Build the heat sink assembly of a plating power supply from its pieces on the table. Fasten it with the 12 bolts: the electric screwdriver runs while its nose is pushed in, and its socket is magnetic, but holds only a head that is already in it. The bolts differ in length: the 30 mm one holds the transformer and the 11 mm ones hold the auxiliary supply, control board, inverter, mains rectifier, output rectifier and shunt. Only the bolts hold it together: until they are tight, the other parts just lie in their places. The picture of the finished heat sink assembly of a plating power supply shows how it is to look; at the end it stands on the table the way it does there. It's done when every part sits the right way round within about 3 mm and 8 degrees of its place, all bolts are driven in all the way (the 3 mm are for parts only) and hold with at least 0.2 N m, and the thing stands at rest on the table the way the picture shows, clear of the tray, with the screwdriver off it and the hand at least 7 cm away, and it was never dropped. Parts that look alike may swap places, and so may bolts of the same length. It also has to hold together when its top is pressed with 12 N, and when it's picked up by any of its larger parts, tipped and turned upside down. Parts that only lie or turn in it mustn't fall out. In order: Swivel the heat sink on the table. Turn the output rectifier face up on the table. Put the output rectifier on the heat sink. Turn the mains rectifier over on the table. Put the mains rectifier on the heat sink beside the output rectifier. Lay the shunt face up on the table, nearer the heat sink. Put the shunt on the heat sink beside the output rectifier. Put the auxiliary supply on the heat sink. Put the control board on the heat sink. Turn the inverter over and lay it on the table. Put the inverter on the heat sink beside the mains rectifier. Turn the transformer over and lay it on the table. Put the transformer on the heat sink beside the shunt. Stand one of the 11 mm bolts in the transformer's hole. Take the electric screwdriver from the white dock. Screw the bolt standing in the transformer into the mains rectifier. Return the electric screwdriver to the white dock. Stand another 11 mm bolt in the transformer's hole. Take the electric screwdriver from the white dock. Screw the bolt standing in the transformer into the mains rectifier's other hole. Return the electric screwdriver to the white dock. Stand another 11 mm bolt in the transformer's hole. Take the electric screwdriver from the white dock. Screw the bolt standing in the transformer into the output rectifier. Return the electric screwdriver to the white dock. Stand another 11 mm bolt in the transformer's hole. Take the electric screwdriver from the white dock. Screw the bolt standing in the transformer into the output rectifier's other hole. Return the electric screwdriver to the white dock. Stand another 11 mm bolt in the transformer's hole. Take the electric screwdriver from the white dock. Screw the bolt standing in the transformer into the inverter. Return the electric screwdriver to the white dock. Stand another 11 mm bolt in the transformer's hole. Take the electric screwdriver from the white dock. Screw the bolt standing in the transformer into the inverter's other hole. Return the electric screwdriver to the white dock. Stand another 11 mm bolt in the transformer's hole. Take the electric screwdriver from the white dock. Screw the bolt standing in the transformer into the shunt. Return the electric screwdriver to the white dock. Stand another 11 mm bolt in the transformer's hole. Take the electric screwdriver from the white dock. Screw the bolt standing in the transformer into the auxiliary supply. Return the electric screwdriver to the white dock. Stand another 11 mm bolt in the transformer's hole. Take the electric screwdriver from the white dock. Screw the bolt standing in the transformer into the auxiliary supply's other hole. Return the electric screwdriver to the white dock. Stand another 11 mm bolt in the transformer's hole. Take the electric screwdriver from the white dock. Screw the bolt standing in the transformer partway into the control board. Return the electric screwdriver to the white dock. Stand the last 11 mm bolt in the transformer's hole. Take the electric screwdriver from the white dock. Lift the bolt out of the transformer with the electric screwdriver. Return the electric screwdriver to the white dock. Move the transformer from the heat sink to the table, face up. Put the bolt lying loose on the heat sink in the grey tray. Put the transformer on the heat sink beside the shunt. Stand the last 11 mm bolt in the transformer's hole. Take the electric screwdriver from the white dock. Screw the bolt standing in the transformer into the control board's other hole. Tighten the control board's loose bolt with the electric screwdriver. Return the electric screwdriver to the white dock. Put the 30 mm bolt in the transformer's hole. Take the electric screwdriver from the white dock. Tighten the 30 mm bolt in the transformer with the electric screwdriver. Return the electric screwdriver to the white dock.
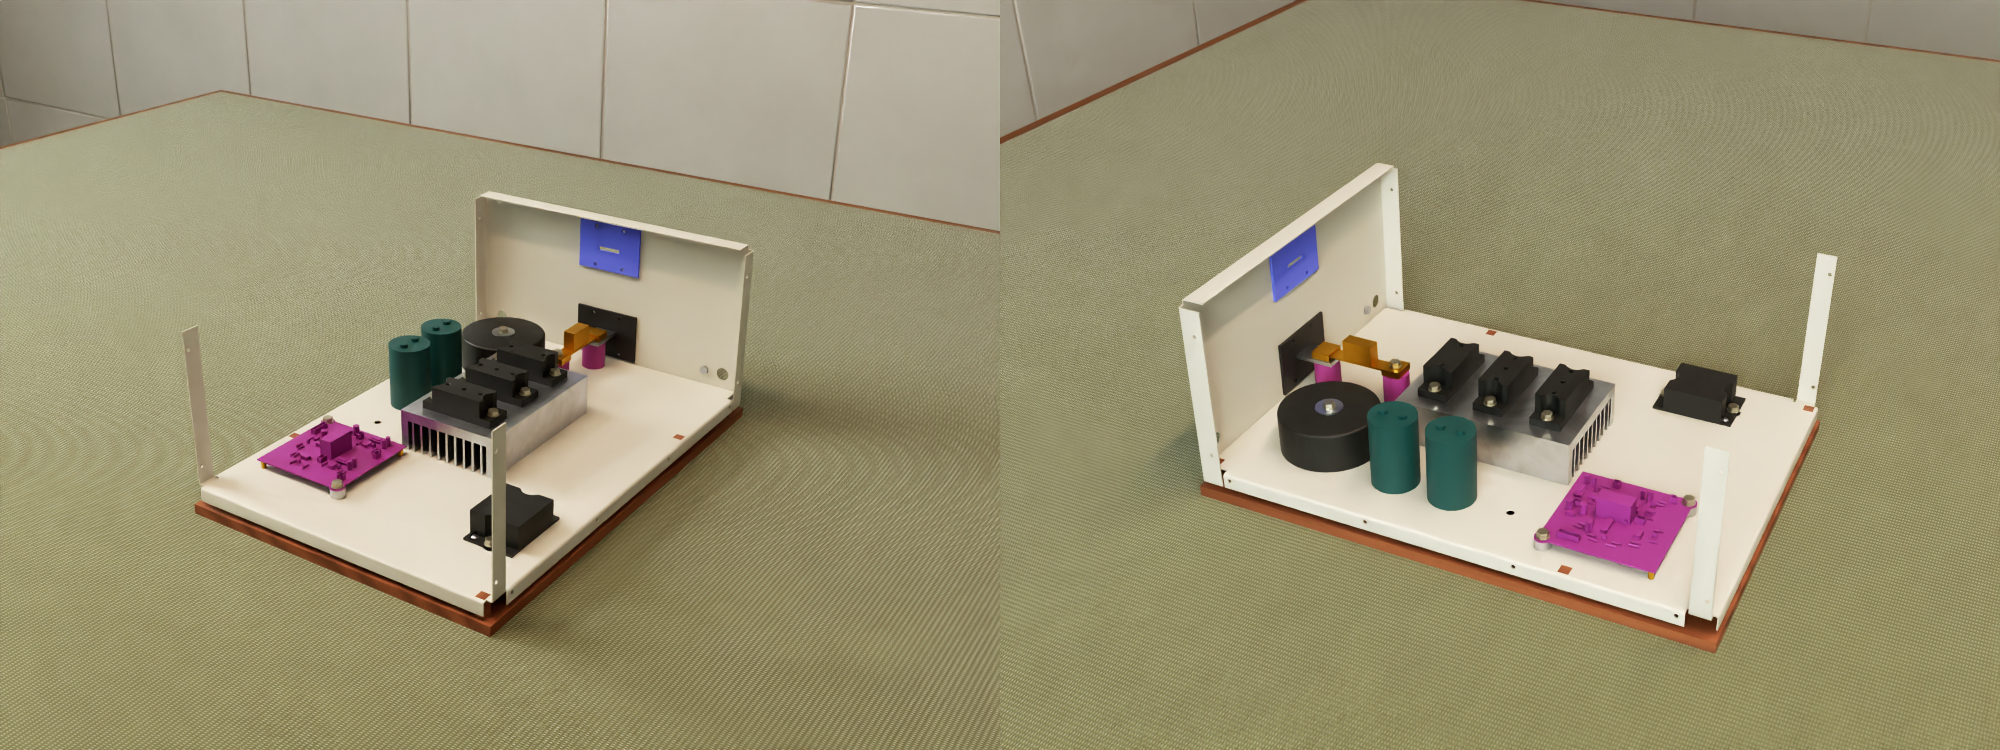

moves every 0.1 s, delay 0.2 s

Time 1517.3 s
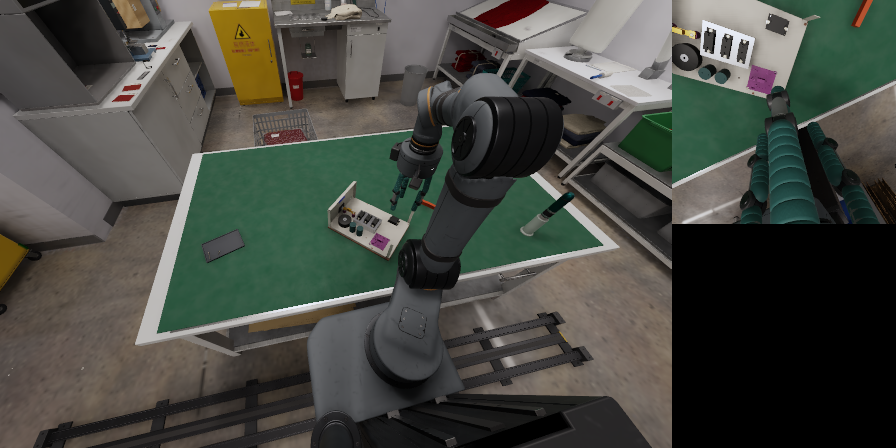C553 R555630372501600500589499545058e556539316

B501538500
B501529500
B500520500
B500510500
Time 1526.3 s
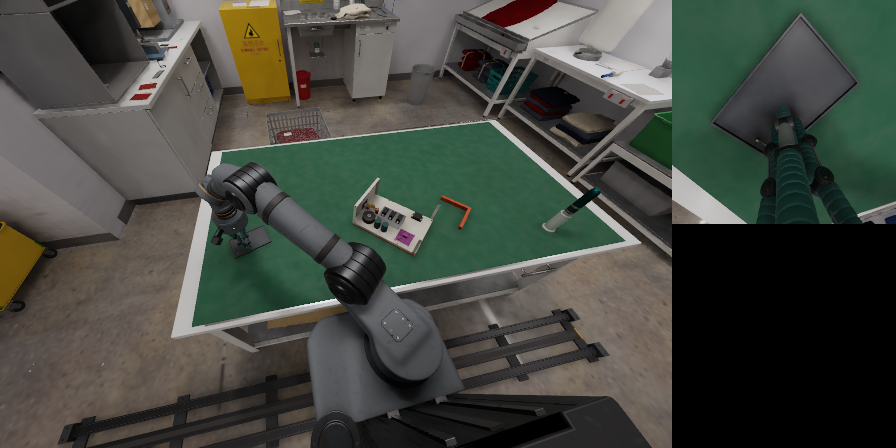C553 R414689369500600500589500545010e456586341

R500500500500501500497
hold
hold
hold
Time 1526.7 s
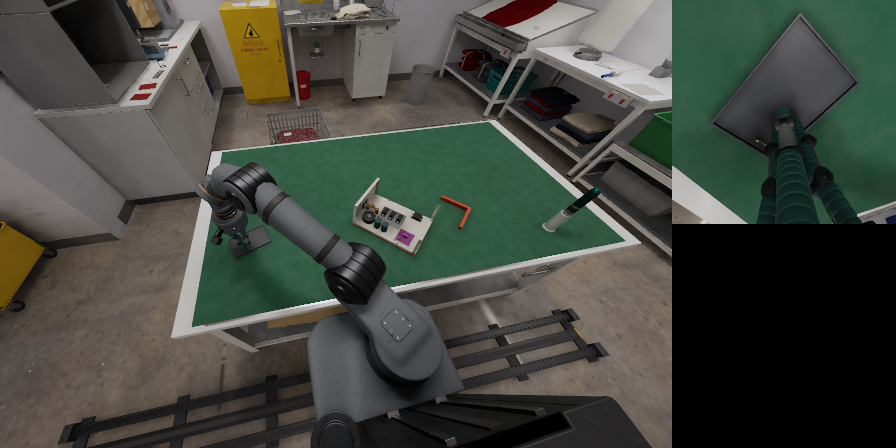C553 R414689369500600500590500544009e456586341

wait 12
R500499500
R500495500
R500490500500501500500
R501482500500505500500
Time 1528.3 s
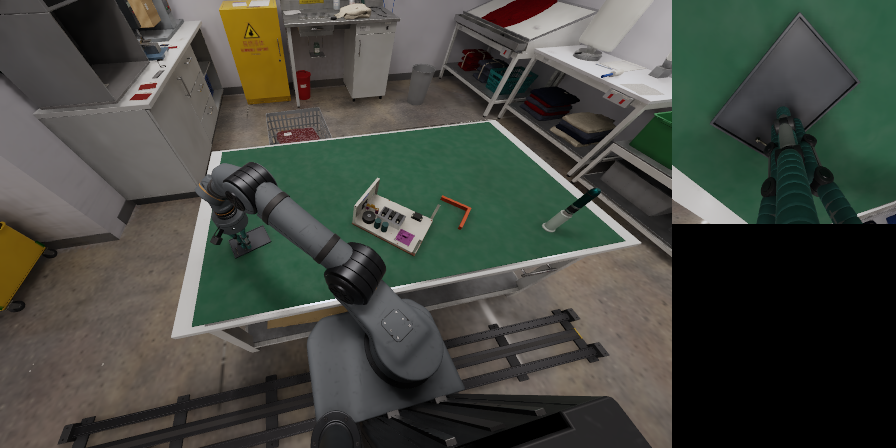C553 R414689369500600500590500544009e456585341

R501472500500511500500
R500463499500516500500
R500457499500520500500
R500456499499522500500
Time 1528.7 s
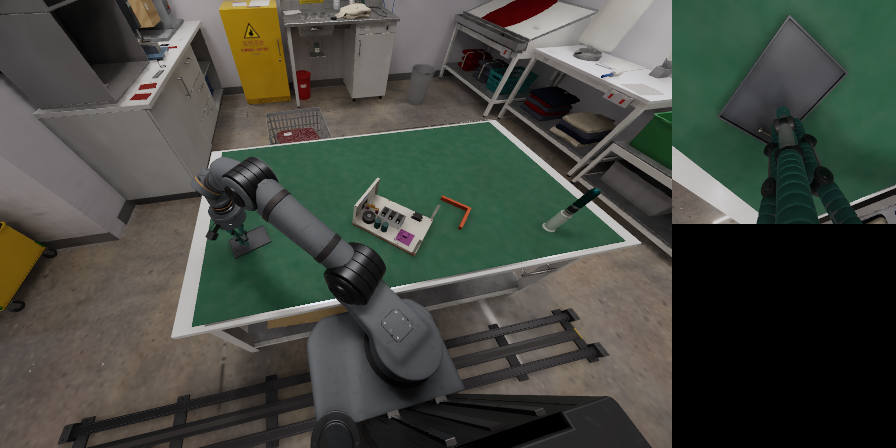C553 R414681369500600500593500537009e458580340

R500459500499521499500
R500466501500518499500
R500477500500513499500
R500487500500507499500
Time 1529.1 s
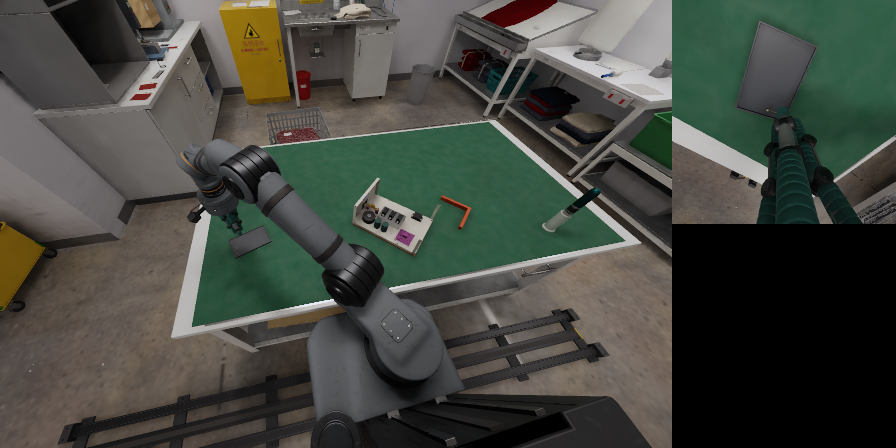C553 R414662369499600499600501506009e461572337

R500495499
R500499500500500500500
hold
hold
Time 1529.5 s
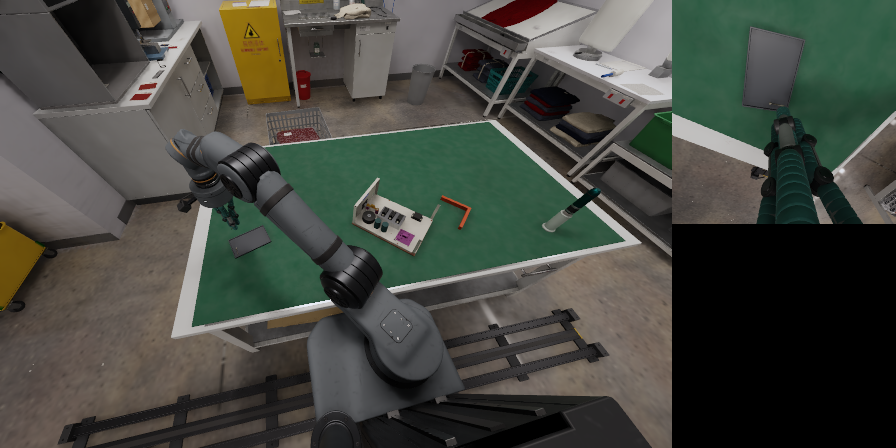C553 R414655369500600499600500493009e461570336

hold
B500496500
B500487500
B499476500
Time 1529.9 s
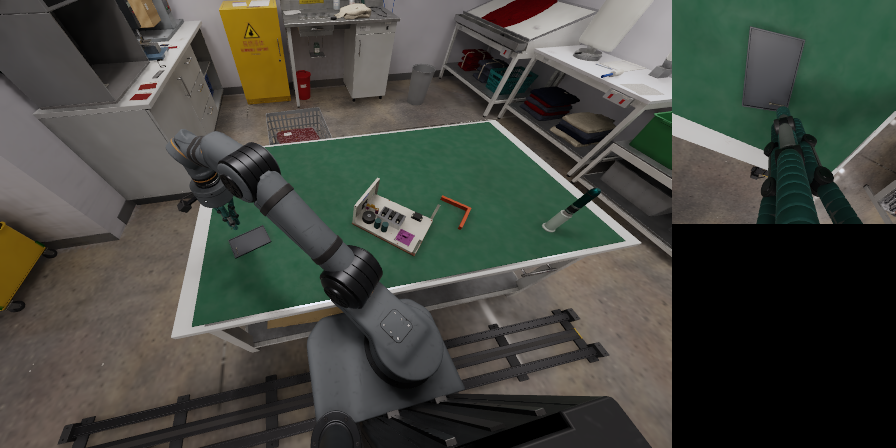C553 R414655369500600499600500494009e461570336

B499467500
B499458500
B499451499
B499445499
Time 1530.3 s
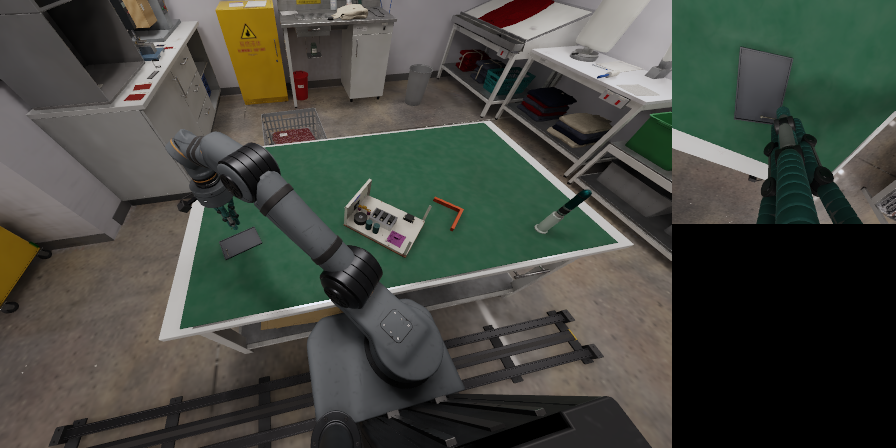C553 R414655369500600500600500494009e459570336

B498440500
B498436500
B499433499
B499433499
